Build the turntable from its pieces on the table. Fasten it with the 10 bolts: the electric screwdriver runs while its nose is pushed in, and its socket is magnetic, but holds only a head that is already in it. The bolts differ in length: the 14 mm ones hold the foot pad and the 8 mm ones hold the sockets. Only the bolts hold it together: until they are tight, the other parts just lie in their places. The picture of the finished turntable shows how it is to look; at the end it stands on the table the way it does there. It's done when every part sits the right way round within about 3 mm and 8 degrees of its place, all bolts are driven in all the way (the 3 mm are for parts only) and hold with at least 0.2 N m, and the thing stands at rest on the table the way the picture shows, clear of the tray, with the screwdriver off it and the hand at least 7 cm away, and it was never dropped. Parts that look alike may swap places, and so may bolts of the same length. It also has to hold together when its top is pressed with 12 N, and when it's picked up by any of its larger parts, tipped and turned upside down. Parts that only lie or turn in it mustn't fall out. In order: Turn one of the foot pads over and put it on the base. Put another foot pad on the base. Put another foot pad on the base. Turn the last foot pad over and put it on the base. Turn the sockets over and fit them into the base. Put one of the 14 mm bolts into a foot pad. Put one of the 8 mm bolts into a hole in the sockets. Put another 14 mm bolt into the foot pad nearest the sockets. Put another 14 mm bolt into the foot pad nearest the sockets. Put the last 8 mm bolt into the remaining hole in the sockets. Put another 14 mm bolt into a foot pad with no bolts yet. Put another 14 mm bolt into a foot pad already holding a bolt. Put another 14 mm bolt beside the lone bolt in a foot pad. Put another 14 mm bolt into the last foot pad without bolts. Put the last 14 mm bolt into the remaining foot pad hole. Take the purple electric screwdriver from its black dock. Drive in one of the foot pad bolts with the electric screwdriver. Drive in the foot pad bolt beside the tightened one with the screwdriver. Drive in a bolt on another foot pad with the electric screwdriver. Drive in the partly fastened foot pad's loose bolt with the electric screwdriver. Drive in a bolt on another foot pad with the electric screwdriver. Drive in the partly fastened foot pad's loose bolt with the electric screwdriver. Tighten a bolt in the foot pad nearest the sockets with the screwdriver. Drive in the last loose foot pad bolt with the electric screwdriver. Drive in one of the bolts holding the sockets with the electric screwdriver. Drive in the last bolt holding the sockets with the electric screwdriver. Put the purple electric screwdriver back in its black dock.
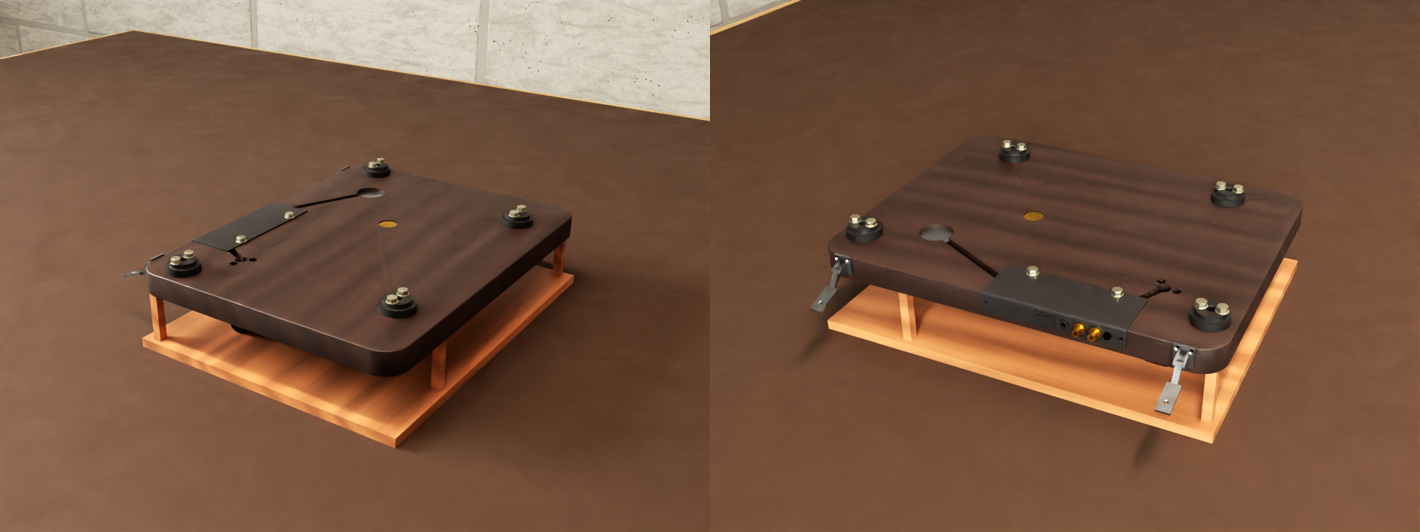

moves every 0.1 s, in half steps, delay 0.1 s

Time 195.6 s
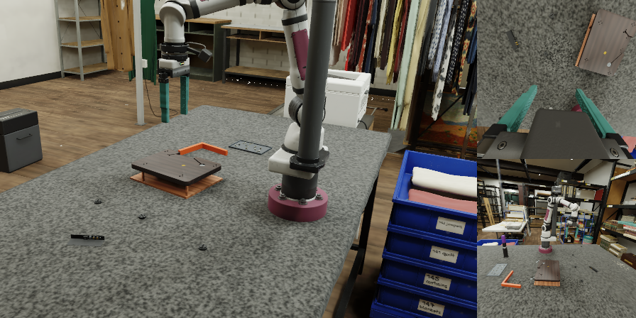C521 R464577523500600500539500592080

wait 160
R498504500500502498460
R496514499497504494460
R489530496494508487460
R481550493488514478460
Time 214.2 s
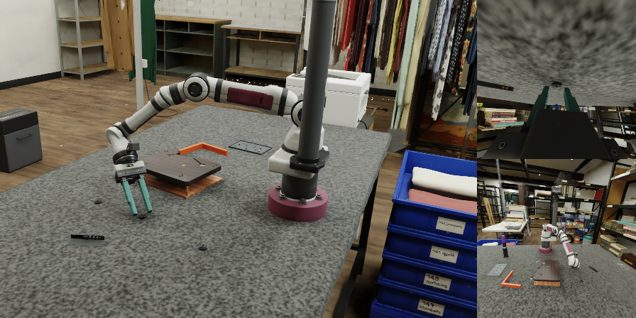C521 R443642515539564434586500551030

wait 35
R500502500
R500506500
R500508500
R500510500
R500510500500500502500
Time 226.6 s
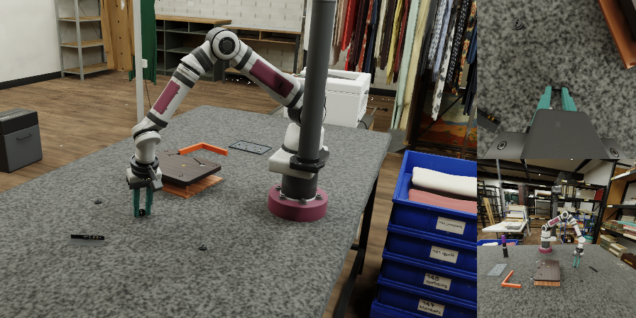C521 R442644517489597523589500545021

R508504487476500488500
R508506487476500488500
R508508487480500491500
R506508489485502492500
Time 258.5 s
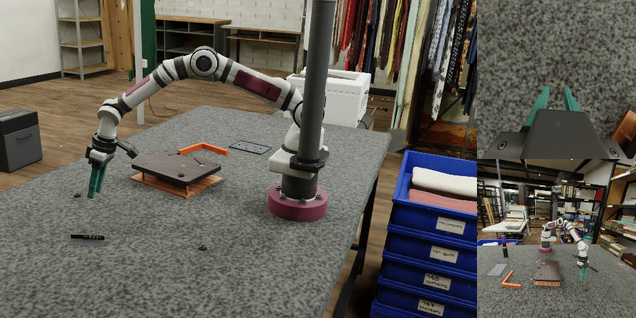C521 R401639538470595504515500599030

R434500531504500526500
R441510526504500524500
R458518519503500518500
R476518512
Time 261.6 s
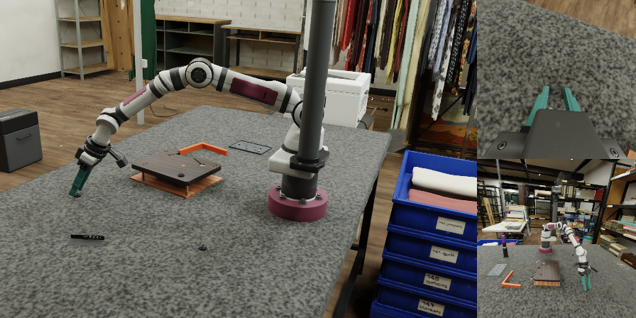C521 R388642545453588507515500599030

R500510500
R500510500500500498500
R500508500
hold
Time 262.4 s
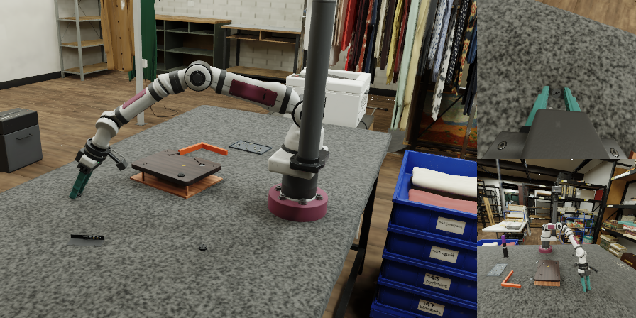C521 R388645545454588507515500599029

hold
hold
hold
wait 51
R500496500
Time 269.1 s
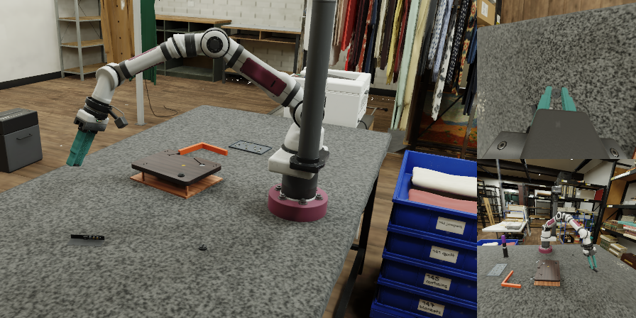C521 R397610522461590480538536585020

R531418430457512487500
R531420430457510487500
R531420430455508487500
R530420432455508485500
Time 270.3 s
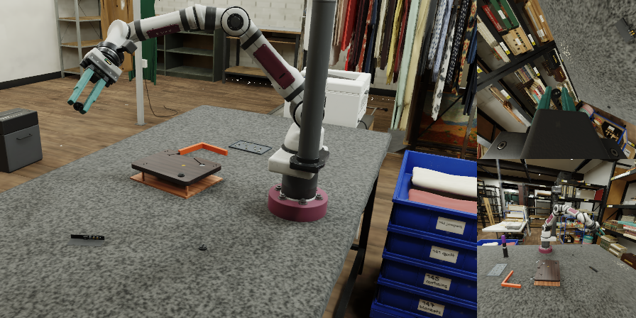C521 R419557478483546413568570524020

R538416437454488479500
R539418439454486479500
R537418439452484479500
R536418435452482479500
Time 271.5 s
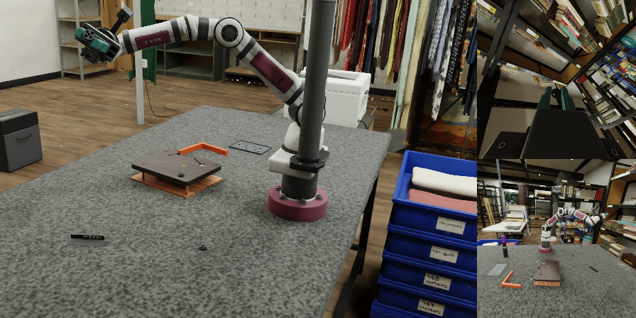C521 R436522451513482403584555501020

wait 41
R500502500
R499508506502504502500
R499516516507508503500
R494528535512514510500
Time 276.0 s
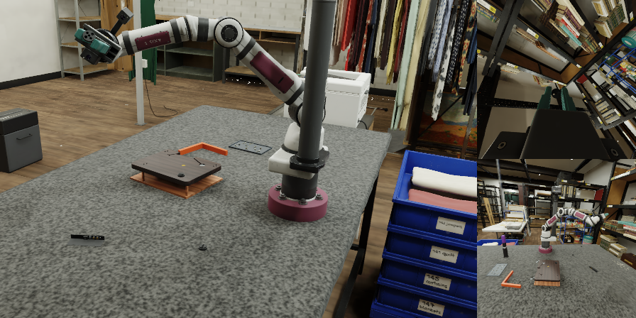C521 R436523452512483402583555500020

R489542555517520516500
R485556571524526522500
R485566583529528530500
R486570589532526533500
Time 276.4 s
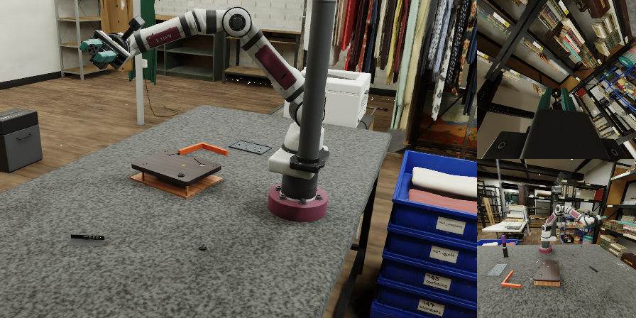C521 R433533464497496400575566495020

R486572589534522535500
R486572587536520535500
R488572587538518534500
R490570587540514536500
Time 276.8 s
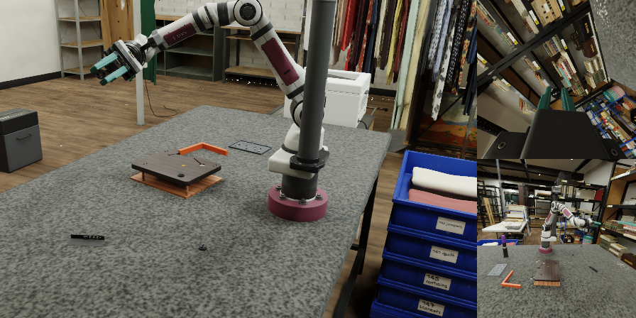C521 R431547483479516404556583501020

R492568586542510534500
R492570588542508534500
R492570590544504533500
R492570588544502531500
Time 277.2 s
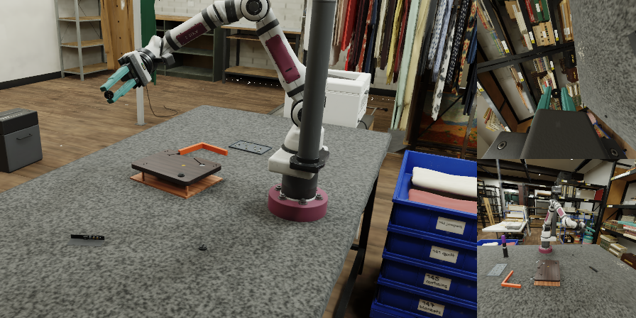C521 R429560499467533411537591520020

R492568590545500529500
R494570590545496527500
R496570590547494525500
R497572592547492525500
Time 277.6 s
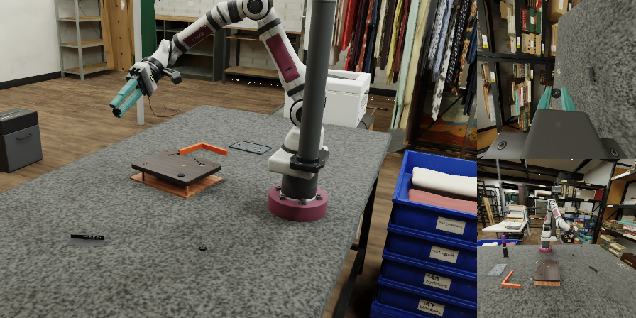C521 R428576519458552425515585551020

R497574594546488523500
R499574591548486521500
R501572591548484519500
R503572591548480519500
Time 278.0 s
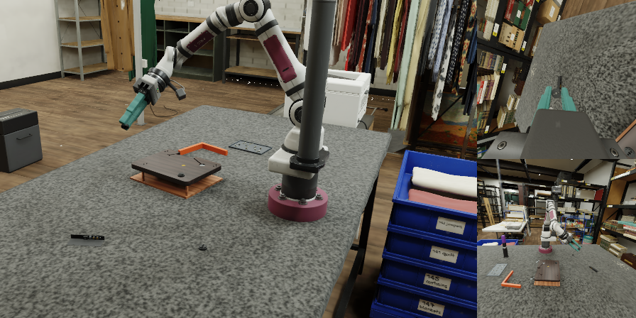C521 R428591538455566440496565576020

R504574590547478517500
R504574590547476515500
R504572590547474513500
R504570588546472511500
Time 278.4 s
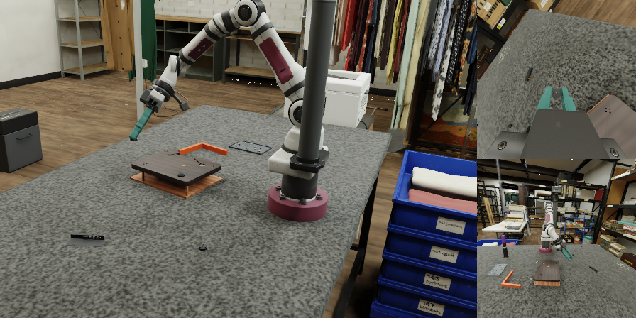C521 R429606557455578456475537590020

R505570584546472509500
R505568578542474507500
R505566568534476507500
R504560550525482504500
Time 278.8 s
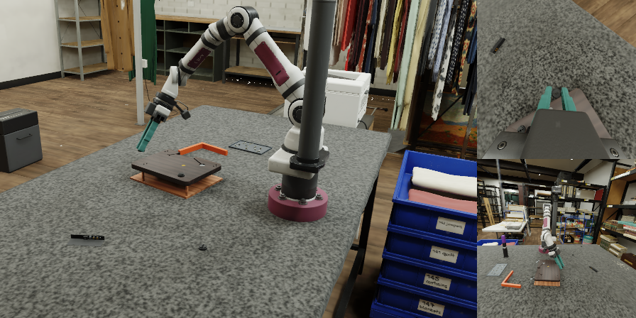C521 R430618571457585469458512590020

R501550530516490501500
R501534516508496501500
R499520506
R500508502
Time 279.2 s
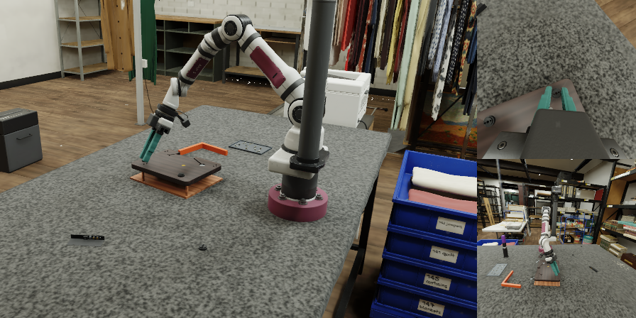C521 R431629579458588476449500586020

hold
R500500500
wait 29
R500502500
R500504500500502500500
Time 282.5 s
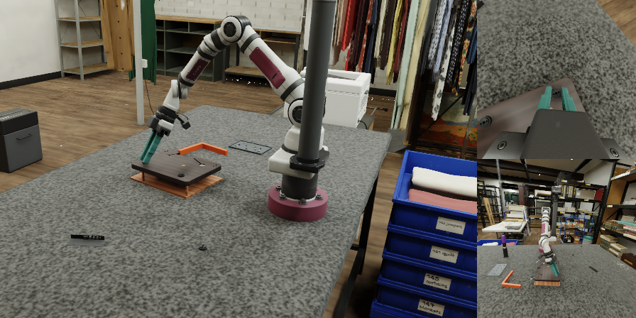C521 R431630579458588476449500586020

R498506500
hold
R500502500
R500502500
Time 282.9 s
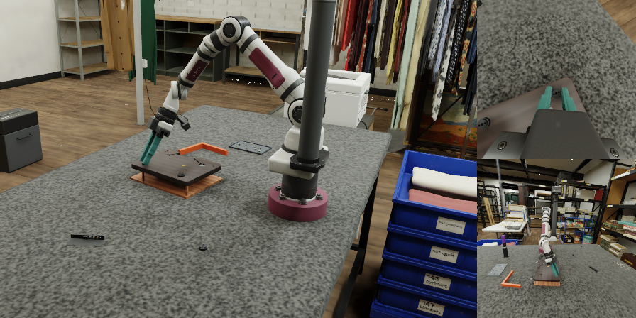C521 R431631579458588476450500587020

R500502500
R500502500
R500502500500500500515
R500500500500500500508
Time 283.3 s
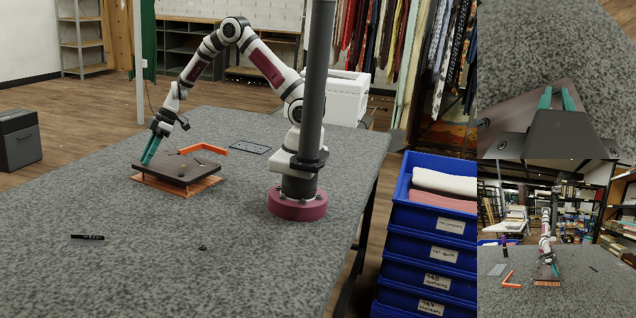C521 R431631579458588476450500587020

hold
hold
hold
hold
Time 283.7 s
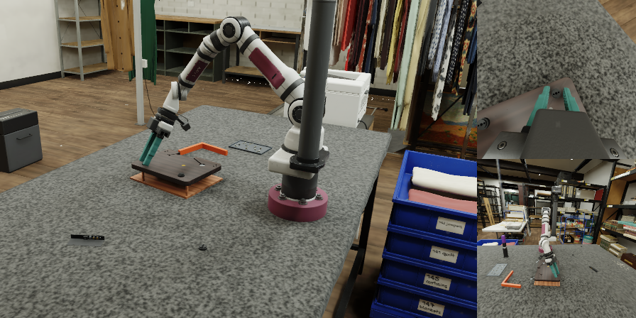C521 R431631579458588476450500587028

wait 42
R500498500
R500496502
R500488500
R502478498
R506470485502496500500
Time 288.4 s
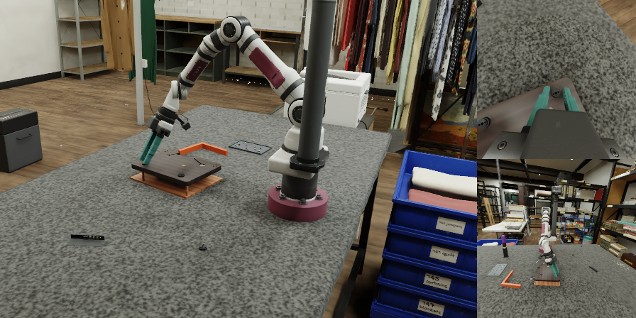C521 R431629579458588476450500587028

R511468470504488497505
R520474446507480495500
R527484427509472492500
R535494413511464492500
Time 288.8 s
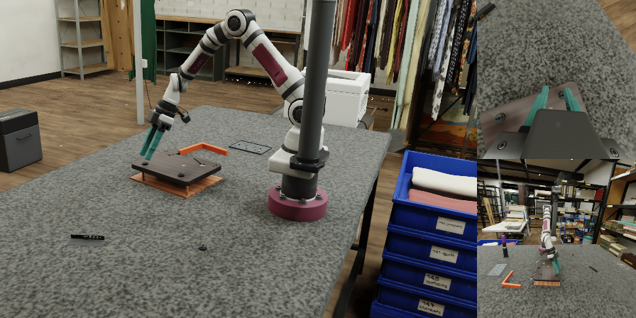C521 R434623571462589476442497581033

R540500406513460492500
R543502402513456492500
R545502400513454492500
R547504401513452492503
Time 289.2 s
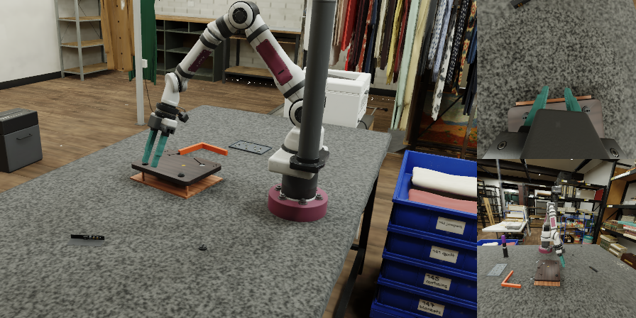C521 R442623551474594476421494561033

R549506405513452494500
R550508407511450494500
R552512407511448494495
R552514409511446494500
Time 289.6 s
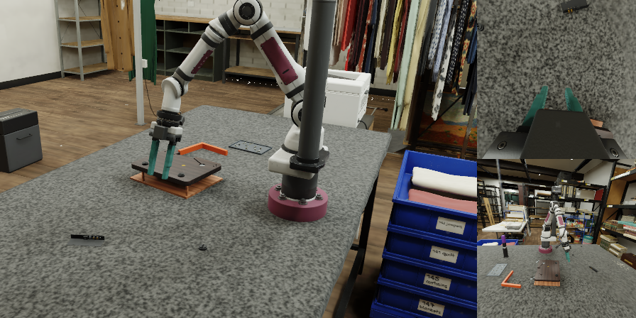C521 R452624532486597479405493530036

R554516410512444496500
R555518412512444498500
R557518412512442498500
R561520411512440498500
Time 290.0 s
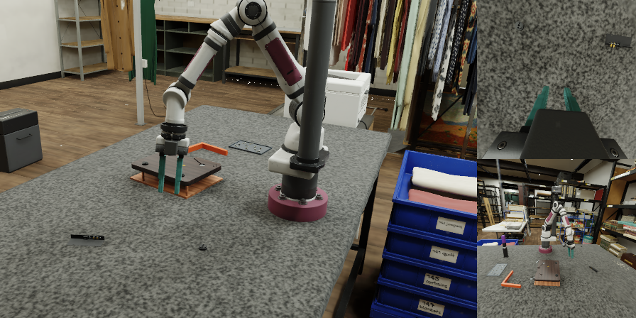C521 R463628513495599486401493490031

R560522409512440498500
R563526411510440498500
R563530415510438498500
R559534424508442501500
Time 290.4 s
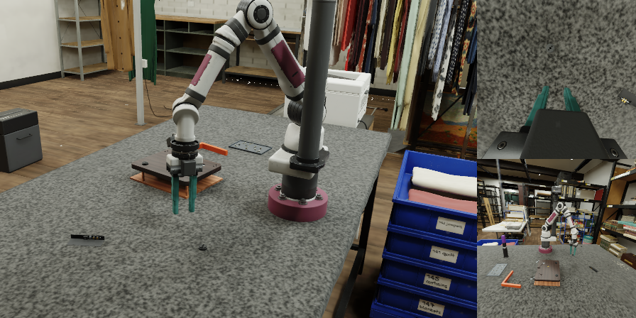C521 R476633495500600494414497449031

R550540433506450501500
R539540451504462499500
R527536467502474500500
R513526482500486500500
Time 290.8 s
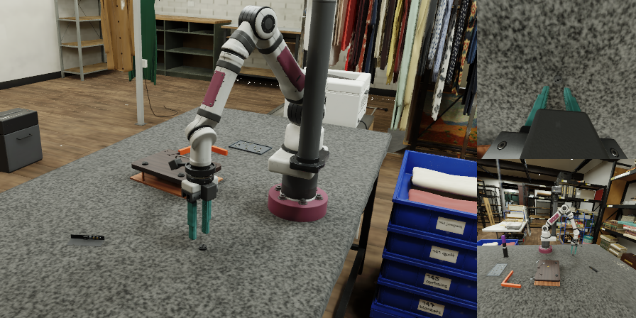C521 R485640483500600501435501424031

R505516491
R502508498
hold
hold
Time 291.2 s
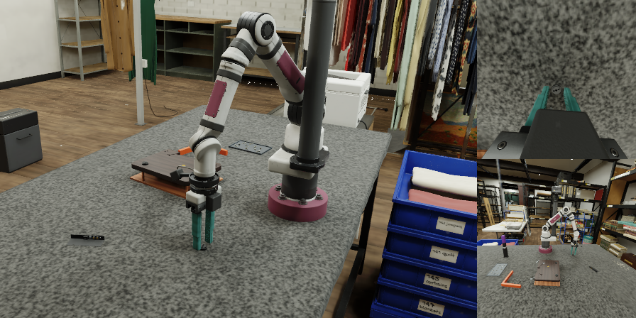C521 R486644481500600501438500421031

hold
hold
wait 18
R500502500
R500506500
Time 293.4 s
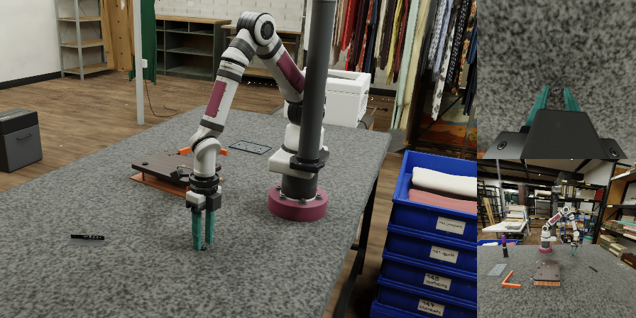C521 R486644481500600500438500421031

R500510500
R500512500
R500508500
R500504500
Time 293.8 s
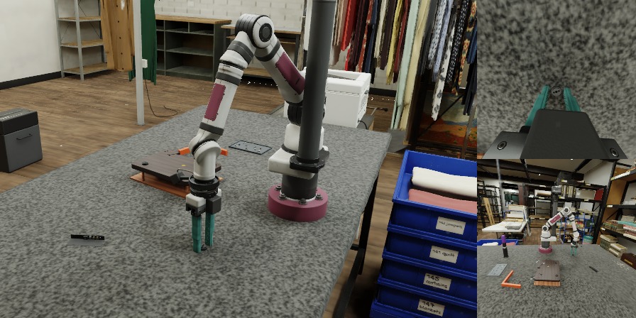C521 R486646481500600500438500421031

R500502500498500500470
hold
hold
hold
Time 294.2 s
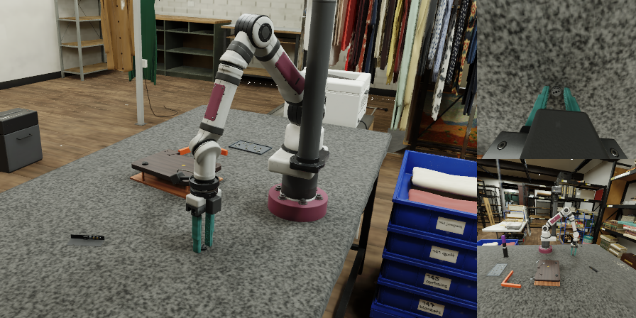C521 R486646481500600500438500421020

R500502500500500500500
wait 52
R500498500
R500494500
R498482498500502500500
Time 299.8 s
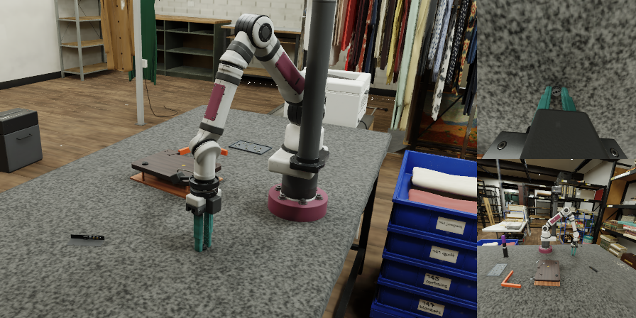C521 R486645481500600500438500422020

R498466498498506498500
R495446493495516497500
R490432487491528495500
R481420481485542492500
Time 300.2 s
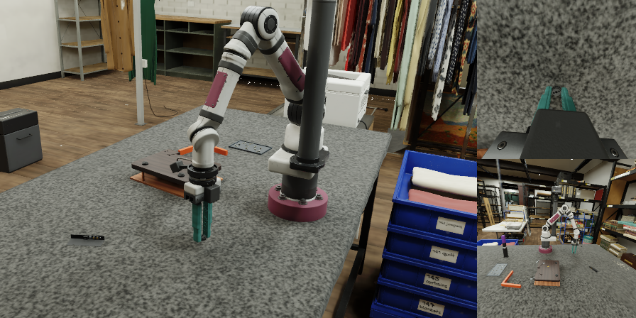C521 R485635480501600496429498429020

R473410474478552489500
R469404471473558486500
R469402469471560484500
R469402469469558481500
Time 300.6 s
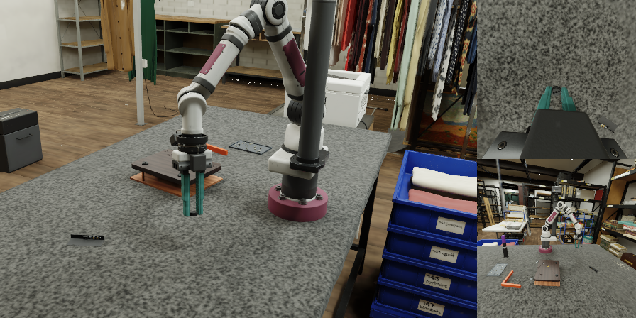C521 R479615474504597477407495463020

R467400469466556477500
R467400471464554475500
R471404470463550474500
R473404470461546472500
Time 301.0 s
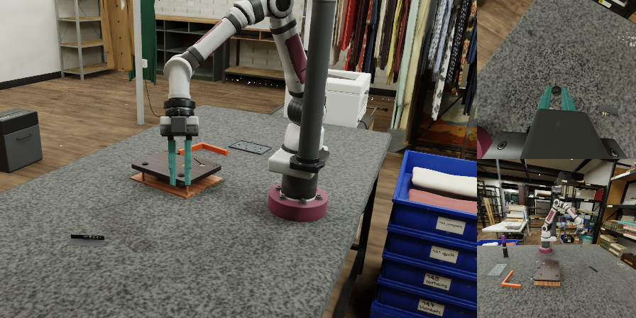C521 R473595468506588452400507501020

R473402470459542470500
R473400468459536470500
R473400468458534468500
R473400470456530467500
